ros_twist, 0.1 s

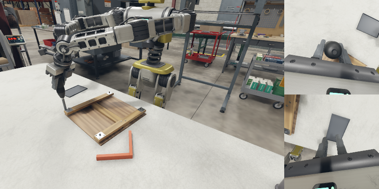R 410 -311 172, 0 0 -100, 58 -82 0, 24. L 566 -146 174, 11 -42 -90, -97 -26 0, 36. Base. Camera 857 522 481, -73 -49 -48, -58 82 4

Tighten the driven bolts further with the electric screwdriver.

right_twist: {linear: {x: 0.000, y: 0.000, z: 0.000}, angular: {x: 0.00, y: 0.00, z: 0.00}}
right_gripper: {position: 0.024}
left_twist: {linear: {x: 0.000, y: 0.000, z: 0.000}, angular: {x: 0.00, y: 0.00, z: 0.00}}
left_gripper: {position: 0.026}
cmd_vel: {linear: {x: 0.000, y: 0.000}, angular: {z: 0.00}}
